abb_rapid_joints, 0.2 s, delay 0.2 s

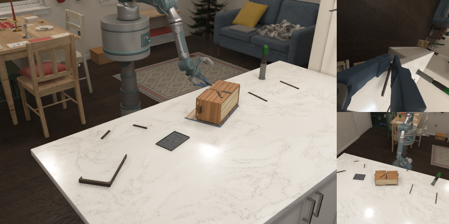R joints 28 87 71 75 48 -60, 646 -126 764, 39 60 -70, 38 58 72, 5. Torso joints 365. Base. Camera 1179 -2178 1674, -32 82 -47, 93 36 -1
MoveAbsJ [27.9,87.1,71.0,74.7,47.6,-60.2], vmax, fine, tool0;
g_MoveTo 5.5;
Set_torso [365.4];
Set_base [0.0,0.0,0.0];

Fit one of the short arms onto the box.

MoveAbsJ [21.7,81.8,73.3,53.9,32.9,-40.0], vmax, fine, tool0;
g_MoveTo 3.0;
